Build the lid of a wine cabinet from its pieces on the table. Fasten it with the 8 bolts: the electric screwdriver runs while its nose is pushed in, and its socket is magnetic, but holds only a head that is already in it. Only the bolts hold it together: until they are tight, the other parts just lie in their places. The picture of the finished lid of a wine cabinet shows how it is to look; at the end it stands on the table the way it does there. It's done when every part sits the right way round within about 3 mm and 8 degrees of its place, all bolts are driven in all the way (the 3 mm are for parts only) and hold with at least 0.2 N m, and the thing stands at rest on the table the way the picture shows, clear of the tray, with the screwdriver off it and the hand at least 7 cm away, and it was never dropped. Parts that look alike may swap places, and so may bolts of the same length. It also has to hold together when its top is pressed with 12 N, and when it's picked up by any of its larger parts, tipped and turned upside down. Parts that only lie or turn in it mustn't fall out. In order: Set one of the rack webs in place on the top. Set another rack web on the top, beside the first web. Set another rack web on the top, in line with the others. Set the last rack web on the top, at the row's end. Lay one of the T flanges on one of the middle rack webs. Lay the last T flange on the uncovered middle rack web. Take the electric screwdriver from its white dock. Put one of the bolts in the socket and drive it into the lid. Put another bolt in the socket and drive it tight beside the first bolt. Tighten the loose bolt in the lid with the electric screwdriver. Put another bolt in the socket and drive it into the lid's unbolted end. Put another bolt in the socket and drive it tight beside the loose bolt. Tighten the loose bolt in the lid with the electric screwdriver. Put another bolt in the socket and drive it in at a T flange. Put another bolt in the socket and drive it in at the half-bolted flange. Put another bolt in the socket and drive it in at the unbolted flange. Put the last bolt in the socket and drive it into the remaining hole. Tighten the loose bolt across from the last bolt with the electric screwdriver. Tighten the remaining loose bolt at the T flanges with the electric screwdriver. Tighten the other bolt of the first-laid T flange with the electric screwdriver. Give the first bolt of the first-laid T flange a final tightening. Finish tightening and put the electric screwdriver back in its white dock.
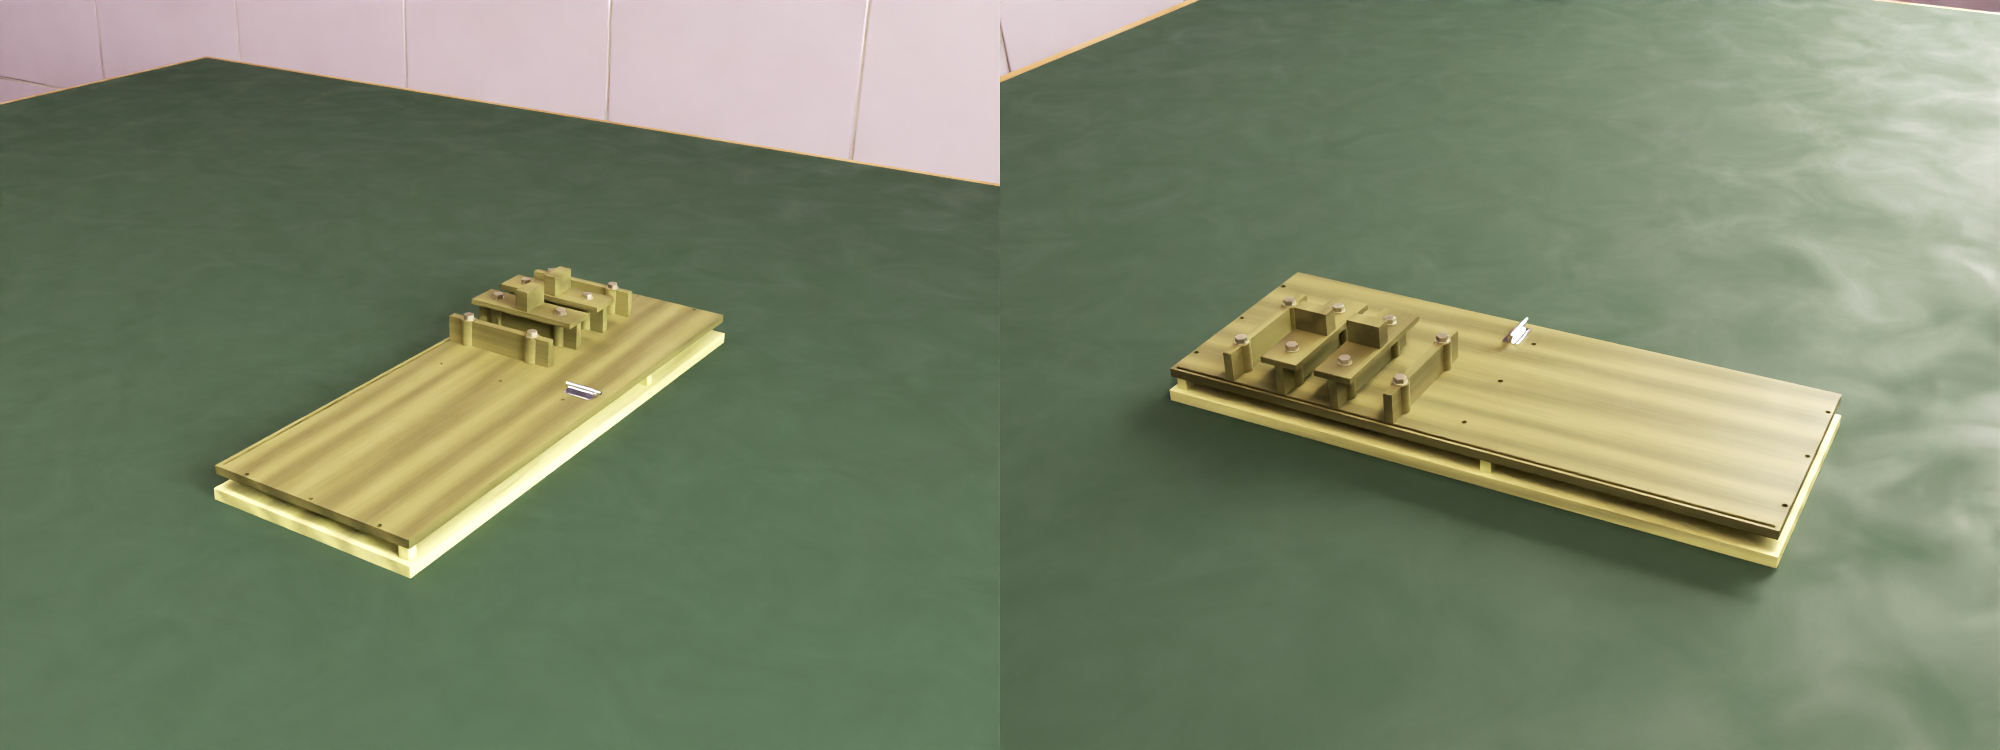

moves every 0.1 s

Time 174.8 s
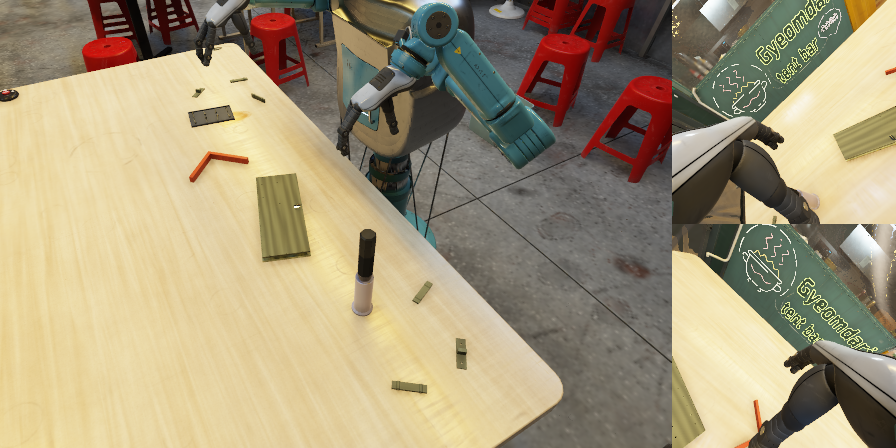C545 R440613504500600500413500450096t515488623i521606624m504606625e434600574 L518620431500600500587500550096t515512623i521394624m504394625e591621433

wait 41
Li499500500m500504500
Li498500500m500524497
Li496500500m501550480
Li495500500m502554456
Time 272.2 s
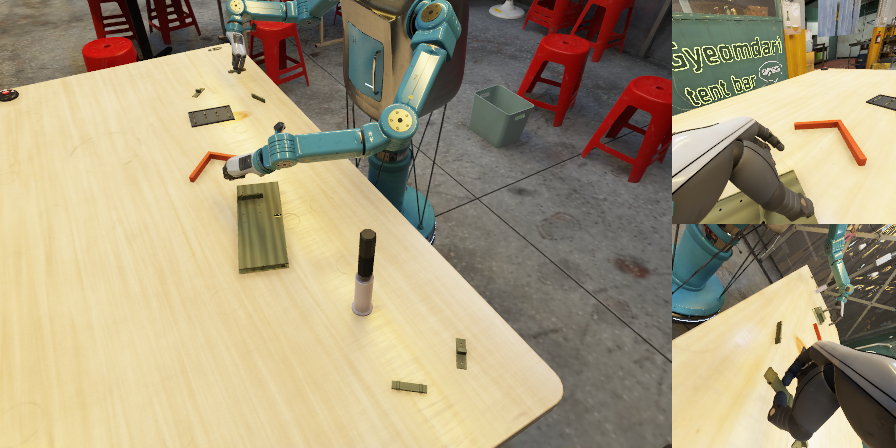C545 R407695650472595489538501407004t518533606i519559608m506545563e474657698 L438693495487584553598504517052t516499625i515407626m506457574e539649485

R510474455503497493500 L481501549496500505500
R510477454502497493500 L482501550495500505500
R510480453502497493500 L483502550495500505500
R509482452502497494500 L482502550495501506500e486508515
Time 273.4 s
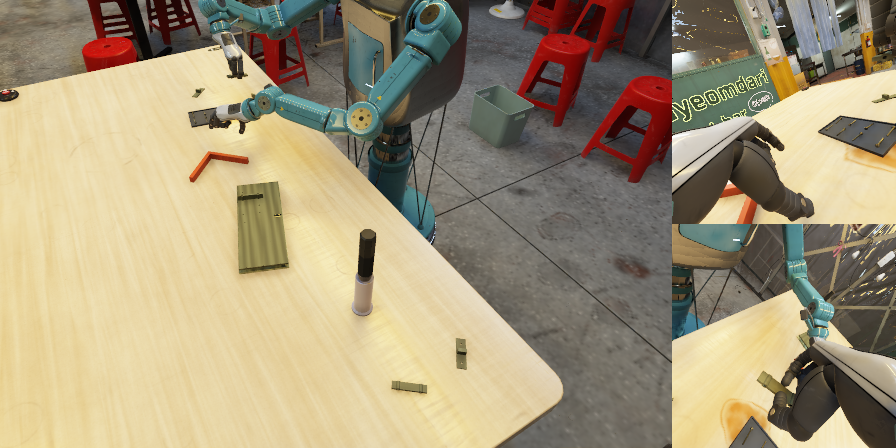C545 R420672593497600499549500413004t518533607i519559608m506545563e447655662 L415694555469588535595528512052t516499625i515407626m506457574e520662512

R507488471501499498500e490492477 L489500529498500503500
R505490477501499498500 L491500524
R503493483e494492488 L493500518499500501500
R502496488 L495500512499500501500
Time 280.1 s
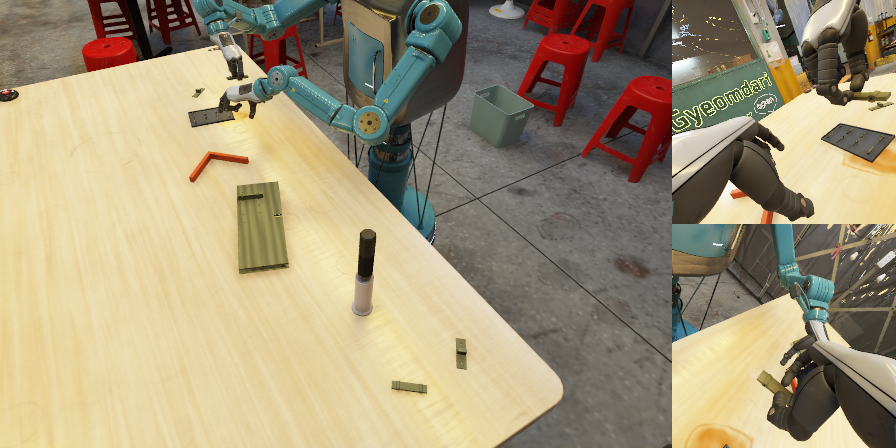C545 R423667581500600500550500413004t518533607i519558608m506545563e443651653 L428680550469591529595528513052t516499625i515407626m506457574e525662506

L540498464499499497500e534497466
L540498464499499497500
L539499463500499497500
L539499463500499497500
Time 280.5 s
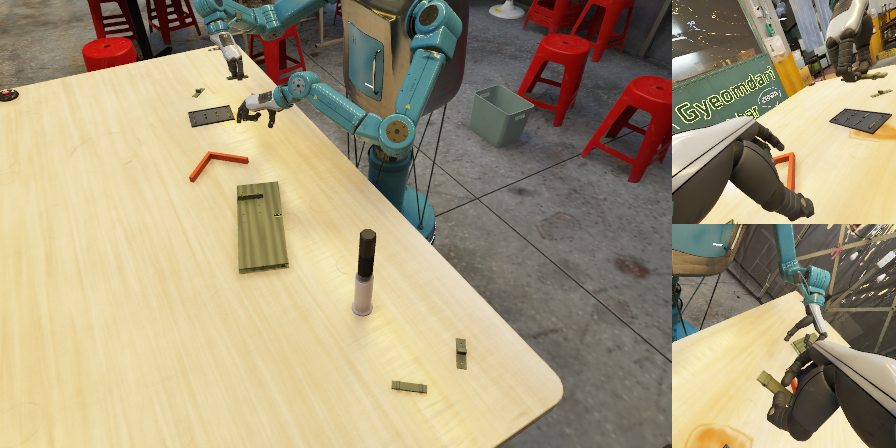C545 R423667581500600500550500413004t518533607i519558608m506545563e443651653 L444679535472592528596525515052t516499625i515407626m506457574e541660492

L540498463499499497500
L540498464499499497500
L541499464
L540499465500500498500
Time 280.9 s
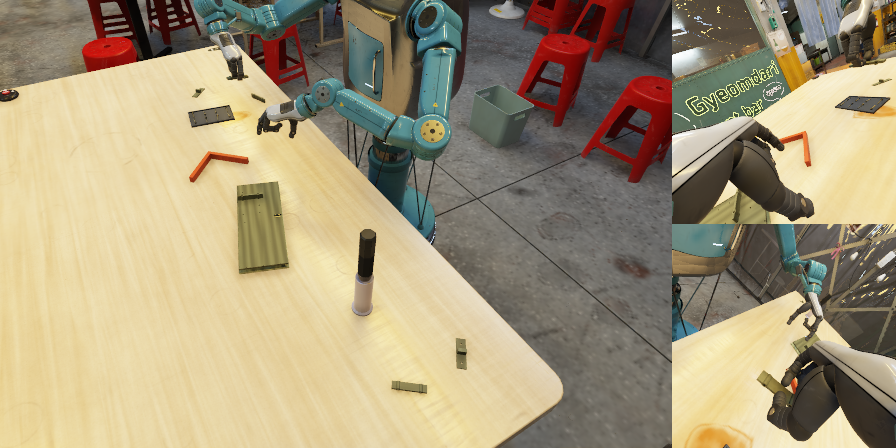C545 R423667581500600500550500413004t518533607i519558608m506545563e443651653 L461678520474593527596522516052t516499625i515407626m506457574e560654482

L536499466499499498500
L531499469499499498500e537471484
L527498474500500498500
L522497478500500498500
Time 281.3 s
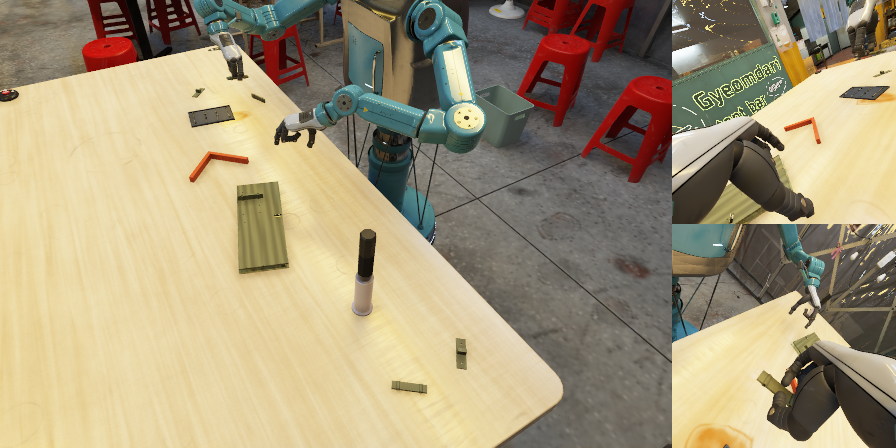C545 R423667581500600500550500413004t518533607i519558608m506545563e443651653 L474677508476594526597520516052t516499625i515407626m506457574e576643475

L518496484
Rt499505497 L512497489
L506499494
hold
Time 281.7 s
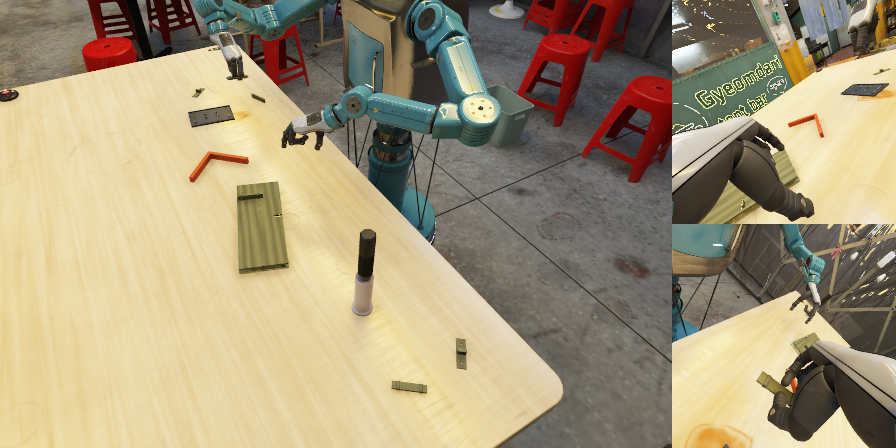C545 R423667581500600500550500413004t518533607i519558608m506545563e443651653 L478676504477594526597519516052t516499625i515407626m506457574e582637474

Rt500504497
hold
hold
hold
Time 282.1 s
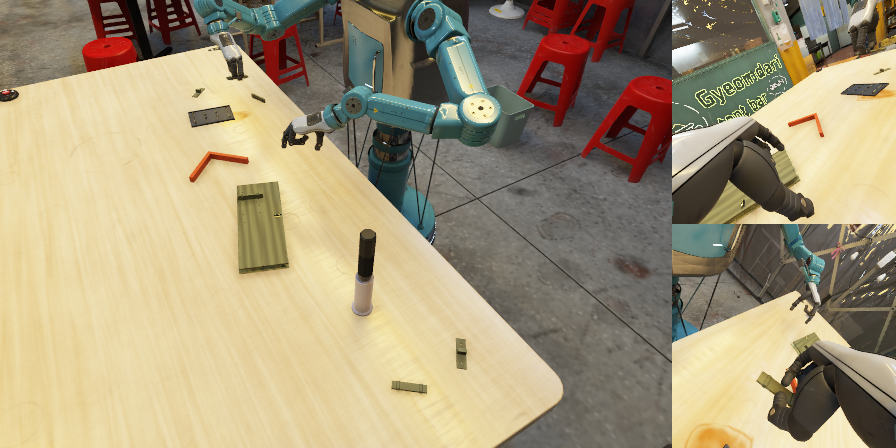C545 R423667581500600500550500413004t518533607i519558608m506545563e443651653 L478676504477594526597519516052t516499625i515407626m506457574e582637474

B506503500
B519510500
B533517499
B542521499
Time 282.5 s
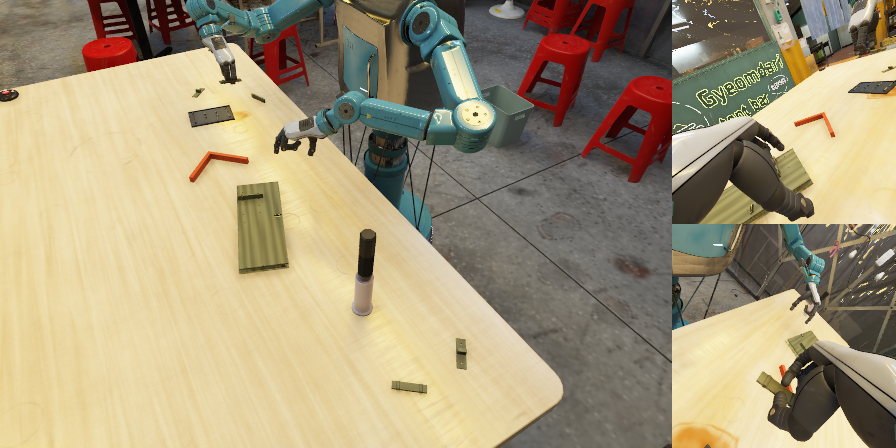C545 R417667572499600500550500413004t518533607i519558608m506545563e438651646 L472676495477594526597519516052t516499625i515407626m506457574e578637467

B545522499
R500500501500500499500 B540520499
B528515499
R501499501 L501499501 B513507500
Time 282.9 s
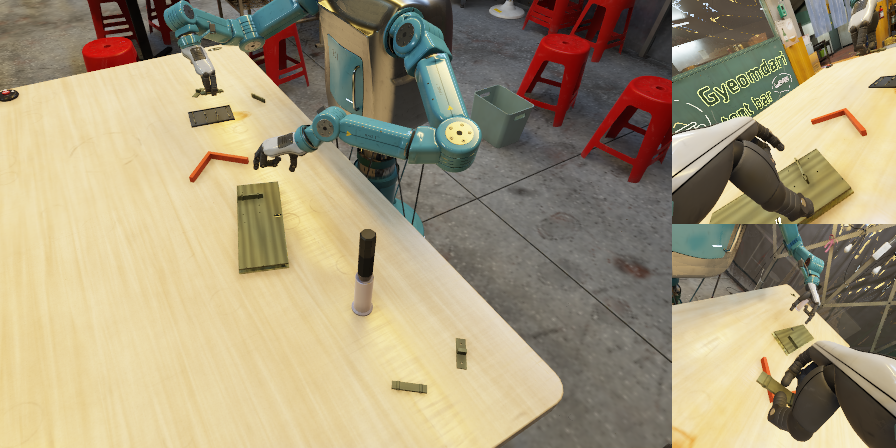C545 R407668558501600500550500413004t518533607i519558608m506545563e428651630 L462677481478594526597519516052t516499625i515407626m506457574e567637451

hold
hold
hold
hold
